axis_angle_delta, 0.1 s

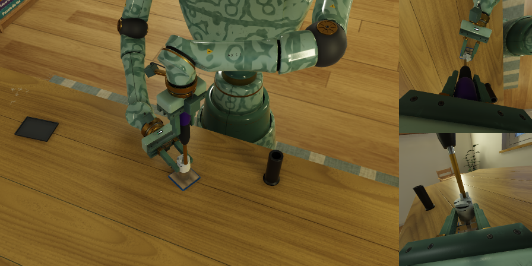R 471 -17 64, 49 86 -14, 87 -50 0, 35. L 481 -1 244, 1 -1 -100, -90 44 -1, 35. Base. Camera 1075 285 989, -60 -25 -76, -37 93 -1

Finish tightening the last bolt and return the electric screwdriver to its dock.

right position: 0.2 -0.1 0.0; rotation: -0.02 -0.22 -0.98 0.2; gripper: 3.3
left position: 0.0 0.0 0.0; rotation: -0.24 0.80 -0.54 0.6; gripper: 2.5
base: 0.0 0.0 0.0
